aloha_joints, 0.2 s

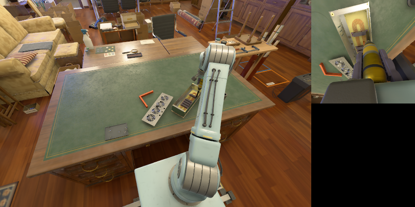R joints 33 52 -2 72 -16 65 1, 587 -350 927, -1 0 -100, -81 -59 0, 33. Torso joints 540. Base. Camera 13 162 1524, 62 -20 -76, -30 -95 0
[0.571, 0.912, -0.031, 1.258, -0.277, 1.135, 0.021, 0.45, 0.540, 0.000, 0.000, 0.000]

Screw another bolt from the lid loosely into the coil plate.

[0.570, 0.914, -0.032, 1.263, -0.274, 1.123, 0.026, 0.00, 0.540, 0.000, 0.000, 0.000]
